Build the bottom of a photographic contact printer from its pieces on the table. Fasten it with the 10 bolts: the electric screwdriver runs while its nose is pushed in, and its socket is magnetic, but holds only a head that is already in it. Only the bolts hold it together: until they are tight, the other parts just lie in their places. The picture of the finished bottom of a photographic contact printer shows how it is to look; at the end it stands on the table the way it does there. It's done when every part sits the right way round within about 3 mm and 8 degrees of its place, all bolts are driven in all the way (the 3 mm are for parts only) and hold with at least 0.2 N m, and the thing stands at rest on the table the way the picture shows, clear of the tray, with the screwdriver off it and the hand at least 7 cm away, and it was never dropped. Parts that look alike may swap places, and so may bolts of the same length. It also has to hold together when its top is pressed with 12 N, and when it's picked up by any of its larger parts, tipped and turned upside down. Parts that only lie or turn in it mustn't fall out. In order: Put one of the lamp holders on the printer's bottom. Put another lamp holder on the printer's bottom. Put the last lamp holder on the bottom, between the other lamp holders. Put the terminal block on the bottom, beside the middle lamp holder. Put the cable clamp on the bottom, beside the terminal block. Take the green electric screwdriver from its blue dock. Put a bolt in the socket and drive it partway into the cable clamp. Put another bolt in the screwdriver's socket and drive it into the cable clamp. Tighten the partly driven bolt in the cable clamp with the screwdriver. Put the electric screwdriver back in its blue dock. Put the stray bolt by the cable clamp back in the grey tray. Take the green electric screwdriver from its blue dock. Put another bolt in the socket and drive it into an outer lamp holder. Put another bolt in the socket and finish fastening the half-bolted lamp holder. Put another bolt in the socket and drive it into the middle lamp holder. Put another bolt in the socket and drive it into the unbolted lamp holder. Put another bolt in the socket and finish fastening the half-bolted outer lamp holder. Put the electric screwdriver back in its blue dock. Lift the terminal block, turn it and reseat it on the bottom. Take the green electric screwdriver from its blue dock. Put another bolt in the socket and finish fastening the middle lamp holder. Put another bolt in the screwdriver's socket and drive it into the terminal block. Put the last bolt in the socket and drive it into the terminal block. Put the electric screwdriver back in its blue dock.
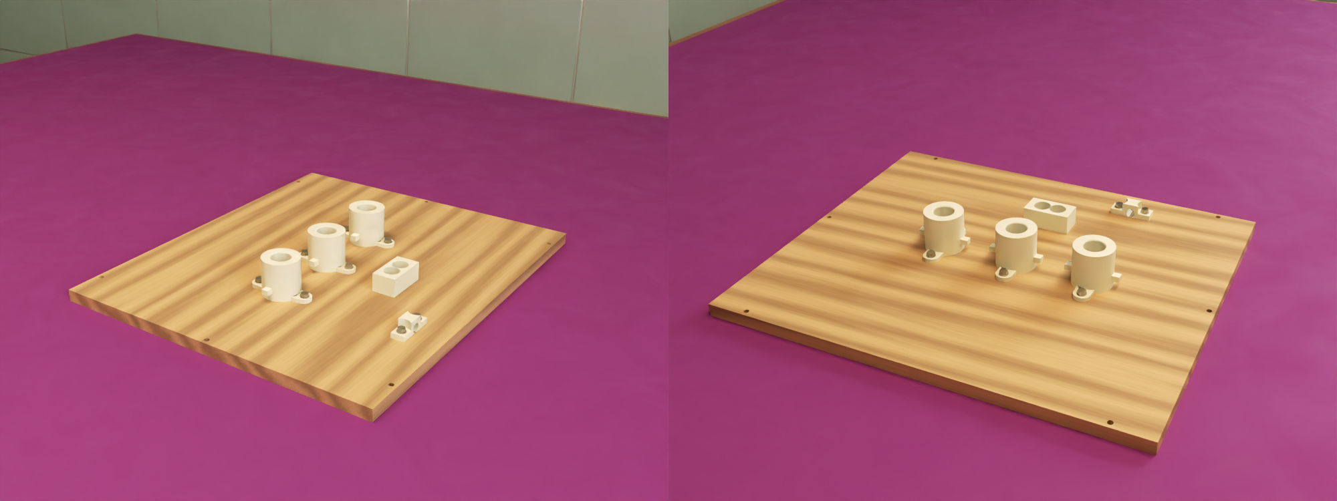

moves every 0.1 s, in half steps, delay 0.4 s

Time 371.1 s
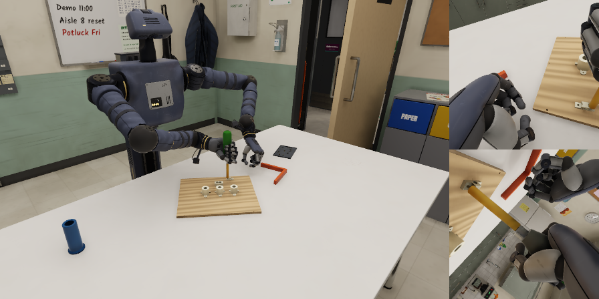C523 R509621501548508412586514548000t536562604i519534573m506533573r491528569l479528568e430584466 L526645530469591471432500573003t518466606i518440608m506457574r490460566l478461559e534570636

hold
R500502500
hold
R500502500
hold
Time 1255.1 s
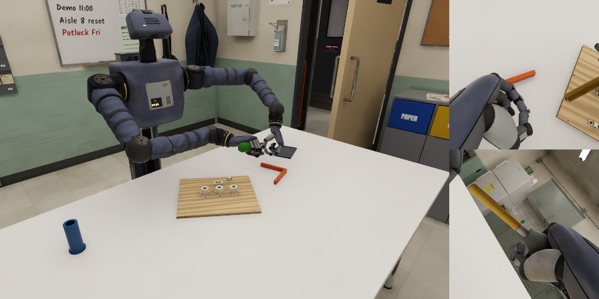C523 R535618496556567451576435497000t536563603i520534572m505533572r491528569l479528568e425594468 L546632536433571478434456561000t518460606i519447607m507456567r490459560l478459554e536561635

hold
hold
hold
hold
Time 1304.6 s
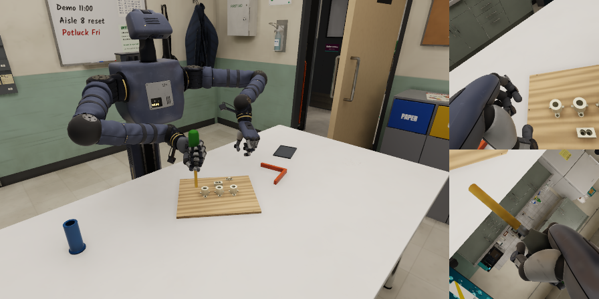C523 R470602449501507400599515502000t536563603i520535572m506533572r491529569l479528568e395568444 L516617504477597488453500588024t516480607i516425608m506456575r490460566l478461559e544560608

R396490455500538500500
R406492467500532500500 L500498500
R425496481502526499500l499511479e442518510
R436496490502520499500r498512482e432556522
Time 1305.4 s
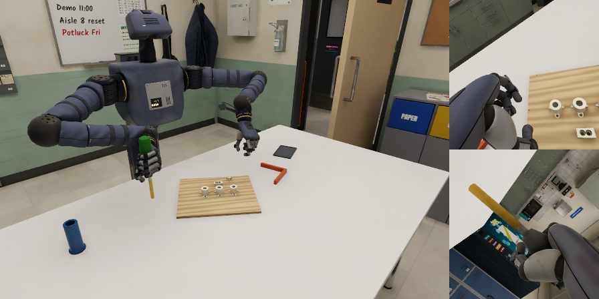C523 R429599431454507411588515455000t536563603i520535572m506533572r491529569l479528568e368568443 L516617504478597488453500588024t516480607i516425608m506456575r490460566l478461559e544560608

R404494493500524500500e419534553
R396494495500526500500r499513484e419518556
R406496497500526500500e431512549
R425494498499522498500e449506540
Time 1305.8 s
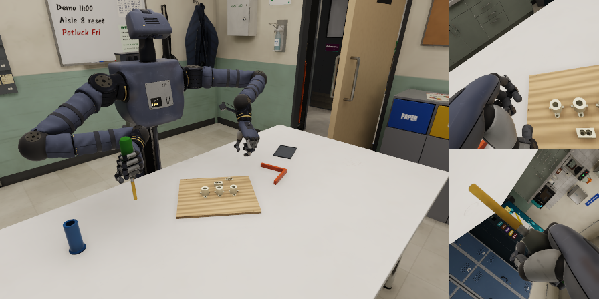C523 R413599430442508419581516444000t536563603i520535572m506533572r491528568l479528568e351583451 L516618504478597488453500588024t516480607i516425608m506456575r490460566l478461559e544560608

R449496497499516498500r498513485e465500527
R470496498499510498500
R486496498e492498506
hold
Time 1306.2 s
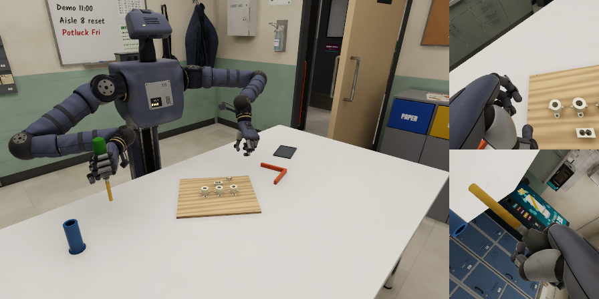C523 R392598429428507431570516430000t536563603i520535572m506533572r492528568l479528568e334588462 L516617504478597488453500588024t516480607i516425608m506456575r490460566l478461559e544560608

hold
hold
Rm499510485
Rr498513485
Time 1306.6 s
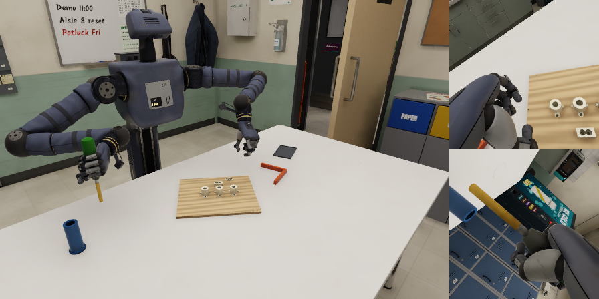C523 R385597429424507435565515426000t536563603i520535572m506533572r491528568l479528568e329587466 L516618504478597488453500588024t516480607i516425608m506456575r490460566l478461559e544560608

hold
hold
Rr498513486
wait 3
Rm500509484r499513486
hold
R496498497i501509484
R491498487502500499500
R483498473
R473498457
R467496450
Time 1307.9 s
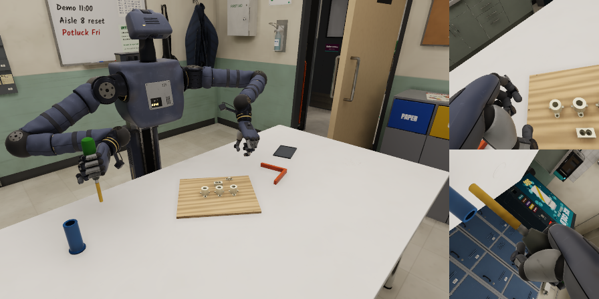C523 R386597429424507435565515426000t536563603i520535572m505533572r492528568l479528568e329587466 L516617504478597488453500588024t516480607i516425608m506456575r490460566l478461559e544560608

R466494448
R468494447r498513486
R467496445i502509484
R471500452
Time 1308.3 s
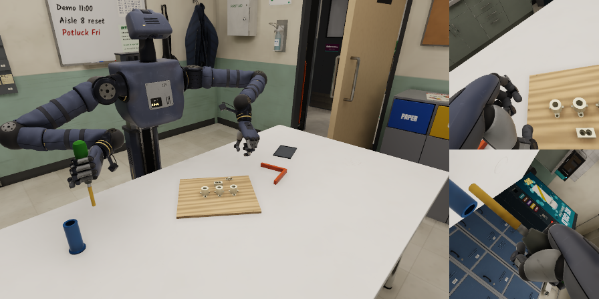C523 R381597422424506435565515426000t536563603i519535572m505533572r492528568l479528568e325580466 L516617504478597488453500588024t516480607i516425608m506456575r490460566l478461559e544560608

R477506465
R484514479
R493520490
R499526498502498499500l499511479
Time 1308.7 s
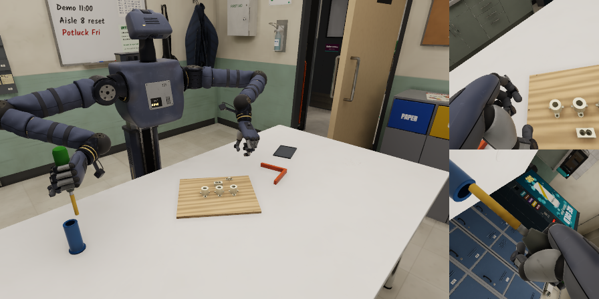C523 R374597410424506435565515425000t536563603i519535572m505533572r491528568l479528568e321562465 L516617504478597488453500588024t516480607i516425608m506456575r490460566l478461559e544560608

R502534504
R502540504502500499500
R501544502
R500540500l500511479
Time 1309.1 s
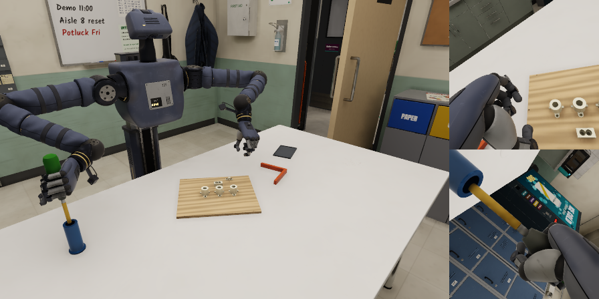C523 R371601406424507435565515426000t536563603i520535572m505533572r491528568l479528567e321556465 L516617504478597488453500588024t516480607i516425608m506456575r490460566l478461559e544560608

R502530499m500509484
R503516501
hold
hold
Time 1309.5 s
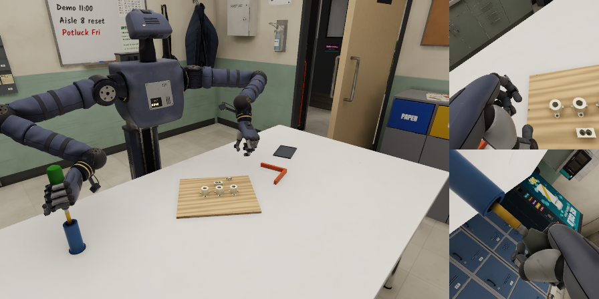C523 R371610406424507435565516426000t536563603i520535572m505533572r491528568l479528567e321565466 L516617504478597488453500588024t516480607i516425608m506456575r490460566l478461559e544560608

R501498502
hold
hold
hold
hold
